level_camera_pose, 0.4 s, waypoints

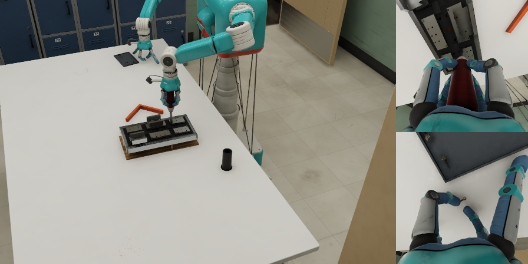R -292 1224 2270, 0 100 0, 60 0 80, 12, tips 0 -13 111, 94 0 111, 0 13 111, -93 0 112. L -110 1053 1574, -2 100 1, -72 -2 69, 26, tips 0 20 122, 20 0 122, 0 -20 122, -19 0 122. Base. Camera 1233, 0 61 79, 100 -1 0
R427806817500600500560500580012t500500500i500500500m500500500r500500500 L473763644498600501428498569026t500500500i500500500m500500500r500500500 B500500500

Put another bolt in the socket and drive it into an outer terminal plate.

R427808817500600500560500580012i502500498r497500497 L473765644499600501428499569011t502470480i460507466m510532478r529508481
